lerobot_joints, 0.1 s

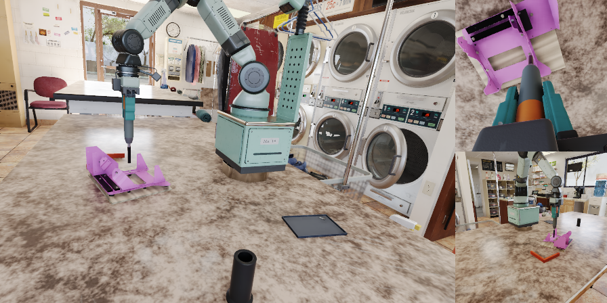R joints 28 35 34 112 -29 42 16, 447 -39 220, 0 0 -100, 14 -99 0, 30. Camera 500 835 371, -42 -86 -28, -91 41 10
{"j1.pos": 27.6, "j2.pos": 34.9, "j3.pos": 34.4, "j4.pos": 111.7, "j5.pos": -29.2, "j6.pos": 41.8, "j7.pos": 16.4, "grip.pos": 31}

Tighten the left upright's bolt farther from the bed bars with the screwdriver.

{"j1.pos": 27.3, "j2.pos": 34.7, "j3.pos": 34.6, "j4.pos": 111.9, "j5.pos": -29.1, "j6.pos": 41.9, "j7.pos": 16.5, "grip.pos": 0}
